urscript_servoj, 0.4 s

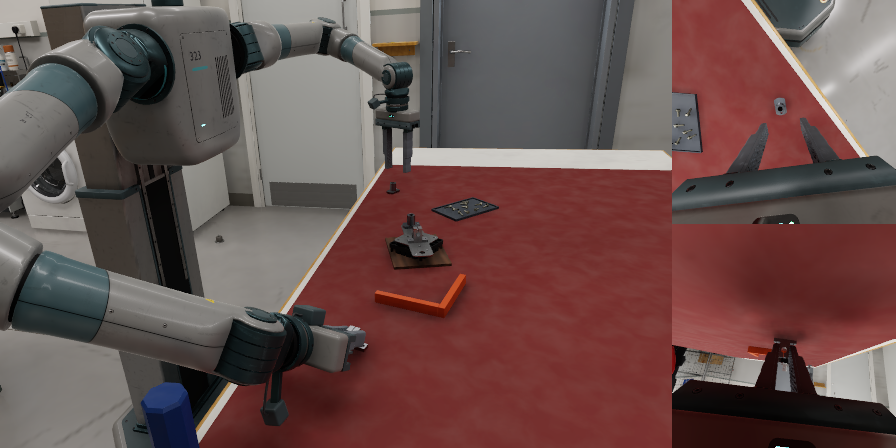R joints 35 76 -68 101 -34 41 -101, 486 -320 26, 22 84 -50, -97 25 0, 18. L joints 106 81 -125 121 82 -72 99, 429 474 73, 0 0 -100, -86 52 0, 60. Torso joints 677. Base. Camera 672 -957 488, -28 88 -38, 96 27 -6
servoj([0.6052, 1.3219, -1.1939, 1.7703, -0.5922, 0.7079, -1.7554]) # right
rq_move(220) # right
servoj([1.8459, 1.4180, -2.1775, 2.1186, 1.4268, -1.2619, 1.7352]) # left
rq_move(136) # left
set_torso([0.677])
set_base([0.000, 0.000, 0.0000])

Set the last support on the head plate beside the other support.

servoj([0.6059, 1.3223, -1.1949, 1.7729, -0.5943, 0.7063, -1.7525]) # right
rq_move(188) # right
set_base([0.000, 0.000, 0.0002])
